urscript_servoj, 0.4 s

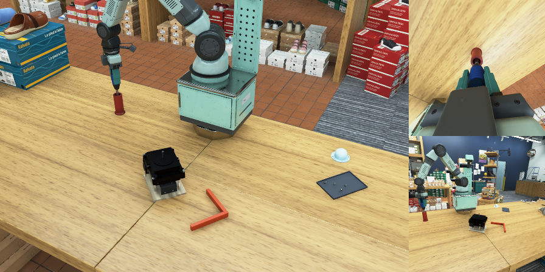R joints 64 35 -15 118 18 29 -58, 98 -437 168, 0 0 -100, -57 -82 0, 33. Camera 1320 670 973, -72 -40 -57, -48 88 0
servoj([1.1158, 0.6138, -0.2674, 2.0663, 0.3222, 0.5000, -1.0138])
rq_move(165)

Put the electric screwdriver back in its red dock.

servoj([1.1508, 0.6804, -0.2260, 2.0670, 0.3493, 0.4277, -1.0402])
rq_move(255)
